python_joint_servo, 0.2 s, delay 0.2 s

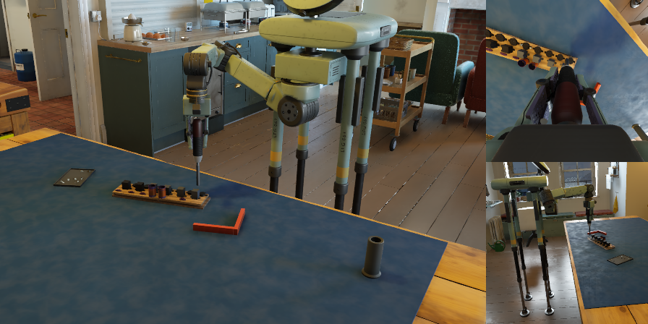R joints 98 111 -73 122 -62 92 -9, 546 -194 200, 0 1 -100, -59 81 0, 30. Torso joints 613. Base. Camera 1690 680 707, -79 -49 -37, -53 85 2
arm.servo_j([1.717, 1.946, -1.265, 2.124, -1.086, 1.609, -0.150])
arm.gripper.move(0.030)
torso.move(0.613)
base.move(0.000, 0.000, 0.000)

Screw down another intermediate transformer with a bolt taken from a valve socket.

arm.servo_j([1.712, 1.945, -1.271, 2.124, -1.091, 1.604, -0.148])
arm.gripper.move(0.001)
